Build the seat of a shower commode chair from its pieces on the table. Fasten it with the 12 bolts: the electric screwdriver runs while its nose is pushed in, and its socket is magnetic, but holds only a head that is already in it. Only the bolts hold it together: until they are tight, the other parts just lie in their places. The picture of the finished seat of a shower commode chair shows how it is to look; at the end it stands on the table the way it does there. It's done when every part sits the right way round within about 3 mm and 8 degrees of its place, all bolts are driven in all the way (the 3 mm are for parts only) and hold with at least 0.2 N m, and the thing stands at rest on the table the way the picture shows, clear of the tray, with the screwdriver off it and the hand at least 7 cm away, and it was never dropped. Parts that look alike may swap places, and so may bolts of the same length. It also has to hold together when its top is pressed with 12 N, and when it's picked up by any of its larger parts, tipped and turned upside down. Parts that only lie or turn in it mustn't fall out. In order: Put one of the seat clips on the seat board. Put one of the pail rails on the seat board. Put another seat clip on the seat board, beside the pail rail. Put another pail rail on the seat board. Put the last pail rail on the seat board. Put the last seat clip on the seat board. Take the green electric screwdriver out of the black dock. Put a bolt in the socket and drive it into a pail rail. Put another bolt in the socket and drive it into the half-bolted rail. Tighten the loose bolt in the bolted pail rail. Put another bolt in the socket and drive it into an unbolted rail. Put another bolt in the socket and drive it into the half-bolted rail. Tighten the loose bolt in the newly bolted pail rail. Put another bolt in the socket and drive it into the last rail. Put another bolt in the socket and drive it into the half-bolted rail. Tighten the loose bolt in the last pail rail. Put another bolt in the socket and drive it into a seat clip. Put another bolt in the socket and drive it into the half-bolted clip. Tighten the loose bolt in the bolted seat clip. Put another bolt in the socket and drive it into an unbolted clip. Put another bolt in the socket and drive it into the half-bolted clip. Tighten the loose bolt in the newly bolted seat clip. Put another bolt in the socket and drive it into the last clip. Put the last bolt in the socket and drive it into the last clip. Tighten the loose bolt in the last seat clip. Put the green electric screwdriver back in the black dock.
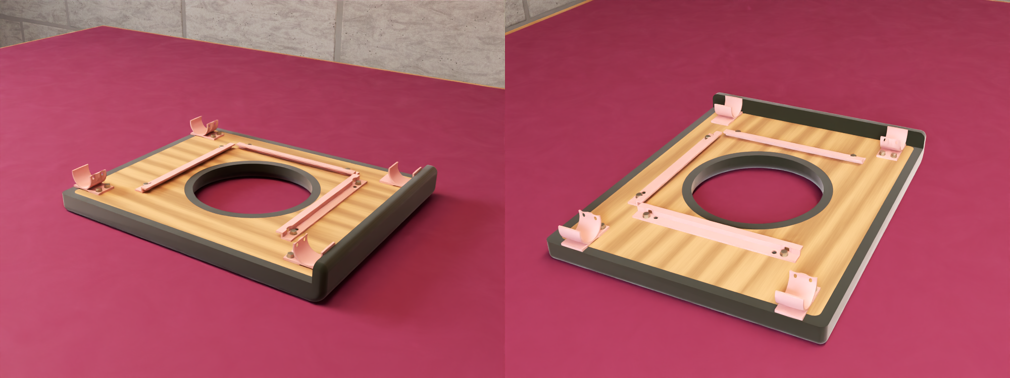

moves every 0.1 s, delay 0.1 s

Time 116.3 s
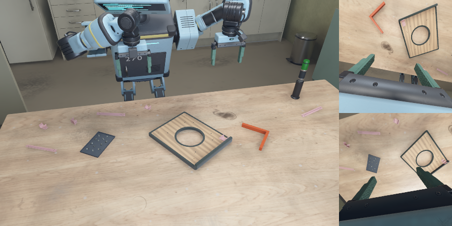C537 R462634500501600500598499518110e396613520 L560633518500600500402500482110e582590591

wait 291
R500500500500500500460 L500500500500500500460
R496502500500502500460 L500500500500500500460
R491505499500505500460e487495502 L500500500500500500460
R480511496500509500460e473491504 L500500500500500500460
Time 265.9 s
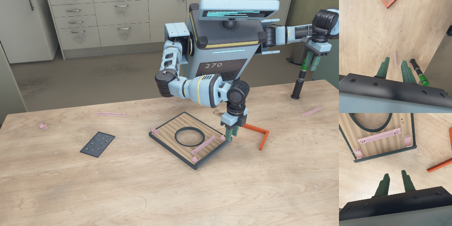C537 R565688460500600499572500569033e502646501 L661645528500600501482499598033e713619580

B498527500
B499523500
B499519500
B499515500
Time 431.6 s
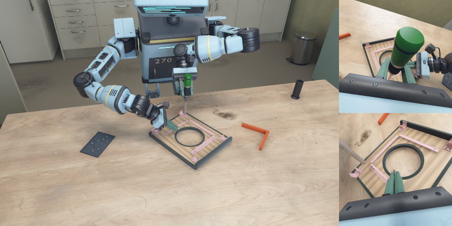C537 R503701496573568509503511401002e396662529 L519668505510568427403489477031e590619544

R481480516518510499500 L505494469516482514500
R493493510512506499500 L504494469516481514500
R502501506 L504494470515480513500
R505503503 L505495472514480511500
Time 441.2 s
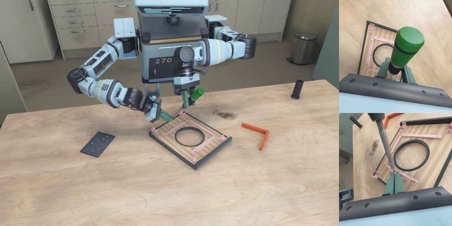C537 R500697501575565514493529405002e391661532 L520669488512591460428480433031e583625541

L498503501
L498502501
L498501501
hold
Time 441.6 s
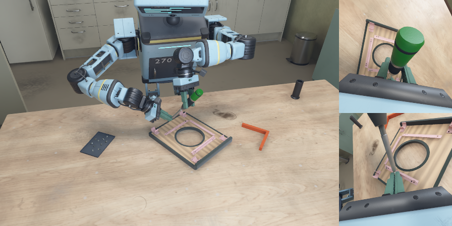C537 R499697501575565514493529405002e391661532 L519670488512591460428480433031e583626540

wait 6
L500499500
hold
L501500500
L501500501
L500500502
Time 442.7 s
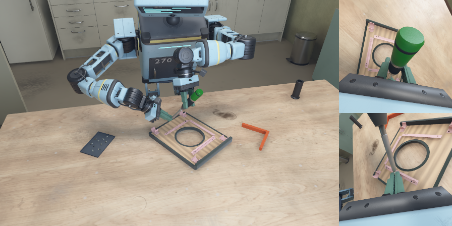C537 R500697501575565514493529405002e391661532 L519670488512591460428480433031e583626541

L498499502
L497499501
L497500500499502501500
L498500499495508503500
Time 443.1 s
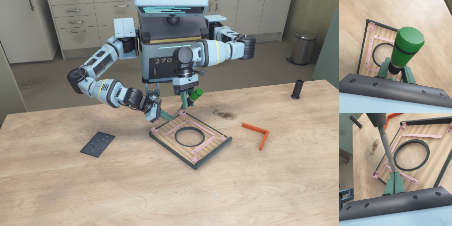C537 R499697501574565514493529405002e391661532 L519670488512591459427480434031e583625541

L498501499492514505500
L499500499491516506500
L499499499491516506500
L498499499491516506500
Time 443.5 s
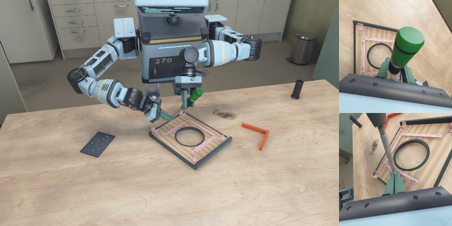C537 R500697501574565515493529405002e391661532 L518670488494585447417466455031e593629543

L497499500491516506500
L497499500490515505500
L497499500491515505500
L497499500491516506500
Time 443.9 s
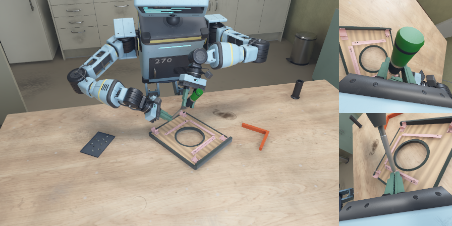C537 R499697501574565515493529405002e391661532 L517669487474575439413455480031e603634548

L498499500491516506500e521511512
R500500500e500497499 L498499500491515506500
L498498500490516505500
L498497500490516505500
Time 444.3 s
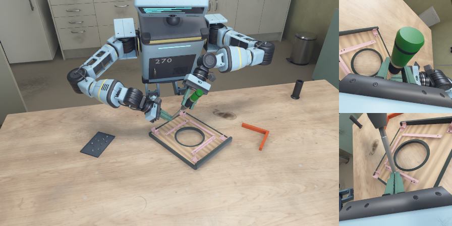C537 R500696501575565514493529405001e391660532 L516669487451562438417445512031e612639553

L498499501491515505500
L498498501491515506500
L497498501491516506500
L498498501491516505500
